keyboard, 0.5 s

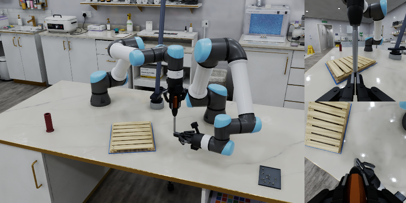R 105 636 1378, 0 100 0, 95 0 31, 31. L 123 809 1366, -82 6 57, 57 0 82, 2. Camera 905, -1 41 91, 100 2 0

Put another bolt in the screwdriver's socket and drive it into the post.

R> a1 r5 x10 L> x2
